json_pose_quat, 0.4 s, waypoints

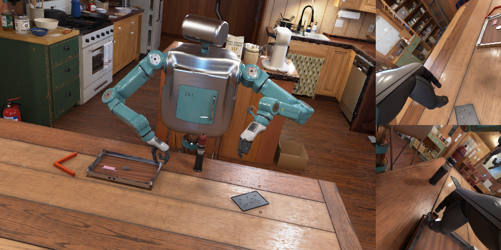R 351 -113 45, 0 5 -100, 4 100 5, 14, tips 15 26 124, 16 68 125, 7 43 74. L 471 256 244, 0 0 -100, -86 51 0, 15, tips 15 -26 125, 15 -68 125, 6 -43 74. Base. Camera 1666 135 911, -89 -10 -44, -16 98 12
{"right": {"position": [0.351, -0.113, 0.045], "rotation": [0.003, -0.019, -0.999, -0.026], "gripper": 0.014, "thumb": [0.015, 0.026, 0.124], "index": [0.016, 0.068, 0.125], "middle": [0.007, 0.043, 0.074]}, "left": {"position": [0.471, 0.256, 0.244], "rotation": [0.000, 0.497, -0.868, -0.002], "gripper": 0.015, "thumb": [0.015, -0.026, 0.125], "index": [0.015, -0.068, 0.125], "middle": [0.006, -0.043, 0.074]}, "base": [0.000, 0.000, 0.000]}

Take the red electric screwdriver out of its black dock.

{"right": {"position": [0.381, -0.113, 0.073], "rotation": [0.001, -0.020, -1.000, -0.017], "thumb": [0.016, 0.027, 0.124], "index": [0.016, 0.067, 0.125], "middle": [0.007, 0.044, 0.074]}, "left": {"thumb": [0.015, -0.027, 0.124], "index": [0.015, -0.067, 0.125]}}
